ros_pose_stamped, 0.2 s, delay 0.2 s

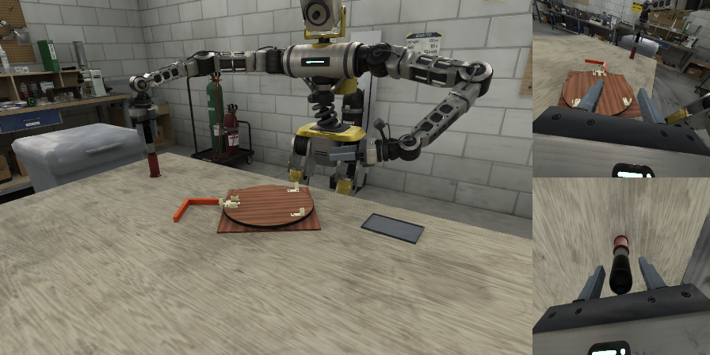R 491 -559 172, 0 0 -100, -98 -18 0, 60. L 366 205 180, 31 -94 -15, -95 -31 0, 60. Base. Camera 1239 579 481, -75 -55 -37, -58 81 -4
right_pose: {position: {x: 0.4911, y: -0.5588, z: 0.1721}, orientation: {x: -0.768, y: 0.641, z: 0.000, w: 0.000}}
right_gripper: {position: 0.0598}
left_pose: {position: {x: 0.3665, y: 0.2052, z: 0.1801}, orientation: {x: 0.615, y: -0.444, z: 0.527, w: 0.384}}
left_gripper: {position: 0.0600}
base: {forward: 0.0000, left: 0.0000, turn_left: 0.000}

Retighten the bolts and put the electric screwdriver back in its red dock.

right_pose: {position: {x: 0.4913, y: -0.5591, z: 0.2301}, orientation: {x: -0.768, y: 0.640, z: 0.000, w: 0.000}}
left_pose: {position: {x: 0.3664, y: 0.2052, z: 0.1802}, orientation: {x: 0.614, y: -0.444, z: 0.527, w: 0.384}}
